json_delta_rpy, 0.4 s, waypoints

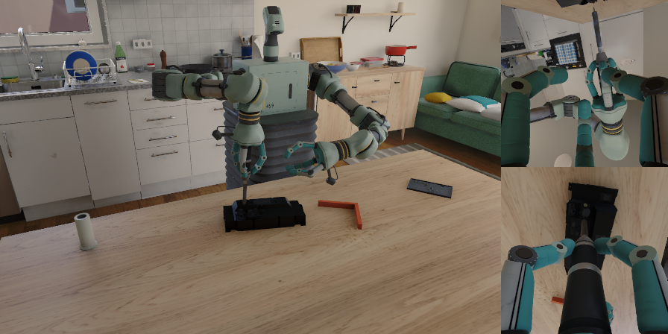R 499 -325 186, -4 -4 -100, -77 63 0, 23, tips 0 -20 146, 18 10 145, -16 8 145. L 501 -174 175, -25 -94 -22, 93 -17 -32, 45, tips 0 31 147, 26 -15 146, -26 -15 146. Base. Camera 1375 -708 625, -83 38 -41, 42 91 -1

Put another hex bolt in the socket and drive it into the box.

{"right": {"position": {"x": 0.0, "y": 0.0, "z": -2.0}, "rotation": {"roll": 0.7, "pitch": -0.1, "yaw": 0.2}, "grip": 0.06, "thumb": {"thumb_x": 2.0, "thumb_y": 23.0, "thumb_z": -13.0}, "index": {"index_x": -26.8, "index_y": -21.9, "index_z": -22.9}, "middle": {"middle_x": 15.3, "middle_y": -10.8, "middle_z": -9.1}}, "left": {"position": {"x": 13.8, "y": -61.3, "z": 22.0}, "rotation": {"roll": -13.6, "pitch": -14.9, "yaw": -1.4}, "grip": 0.38, "thumb": {"thumb_x": 0.0, "thumb_y": 4.3, "thumb_z": 0.0}, "index": {"index_x": 3.7, "index_y": -2.2, "index_z": 0.0}, "middle": {"middle_x": -4.4, "middle_y": -2.3, "middle_z": 0.0}}, "base": {"forward": 0.0, "left": 0.4, "turn_left": 0.0}}
